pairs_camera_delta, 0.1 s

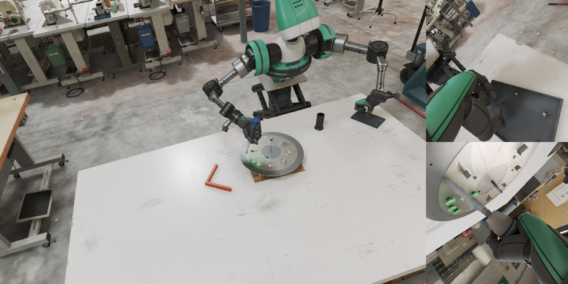R 194 -1 1325, 17 69 -70, 94 10 32, 0, tips 35 64 103, 20 37 69, 5 36 69, -9 32 65, -21 30 62. L 831 -145 1607, 12 75 65, 2 66 -75, 3, tips 17 -34 107, 18 -60 108, 6 -43 74, -10 -40 66, -22 -39 59. Base. Camera 1064, -13 -74 -66

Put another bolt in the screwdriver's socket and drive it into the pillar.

R: position x=-15 y=-7 z=-8 rotation rx=+1.3 ry=+4.0 rz=-4.8 thumb thumb_x=-1 thumb_y=+2 thumb_z=-1 index index_x=+2 index_y=+7 index_z=-12 middle middle_x=+0 middle_y=+7 middle_z=-11 ring ring_x=-1 ring_y=+9 ring_z=-12 little little_x=+0 little_y=+9 little_z=-13 | L: position x=+0 y=+0 z=+0 grip=+1 thumb thumb_x=+0 thumb_y=+0 thumb_z=+0 index index_x=+0 index_y=+0 index_z=+0 middle middle_x=+0 middle_y=+0 middle_z=+0 ring ring_x=+0 ring_y=+0 ring_z=-1 little little_x=+0 little_y=+0 little_z=+0
